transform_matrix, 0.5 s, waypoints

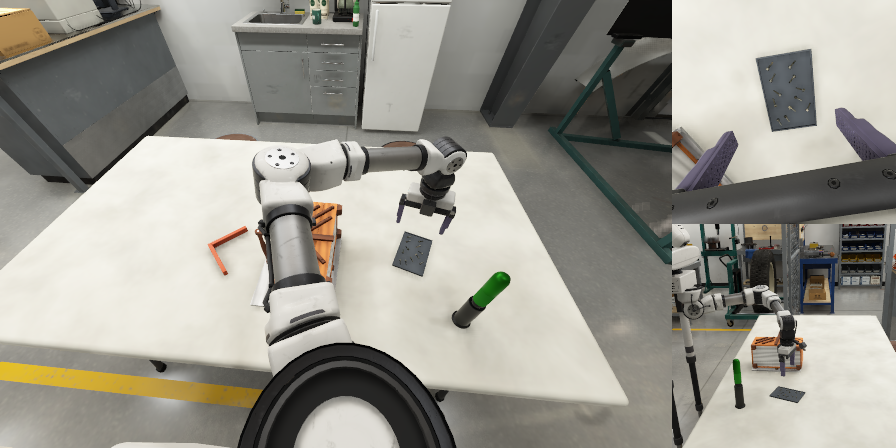R 743 -187 140, -1 0 -100, -27 -96 0, 110. Base. Head 5 49. Camera 248 7 687, 65 6 -76, 9 -100 0
matrix: 0.964 -0.266 -0.009 0.743 -0.266 -0.964 0.001 -0.187 -0.009 0.002 -1.000 0.140; gripper: 0.110
base: 0.000 0.000 0.000
head: 0.094 0.857

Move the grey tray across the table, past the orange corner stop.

matrix: 0.943 -0.334 -0.004 0.750 -0.334 -0.943 0.005 -0.201 -0.006 -0.003 -1.000 0.095
